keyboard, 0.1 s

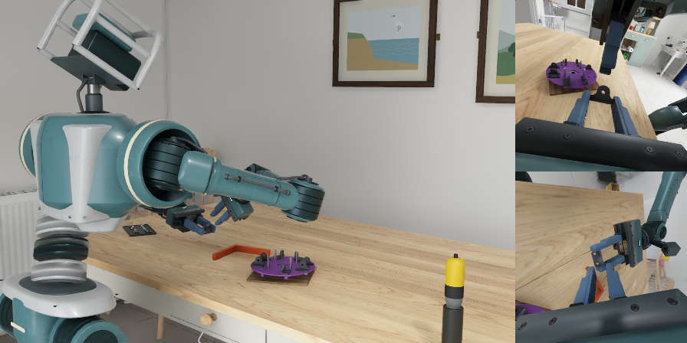R -116 385 1719, -56 64 53, -47 -77 44, 18. L -151 427 1750, 70 26 -66, -68 -1 -73, 36. Base. Camera 543, 0 14 99, 100 0 0

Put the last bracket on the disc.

R> a2 f2 w1 L> x9
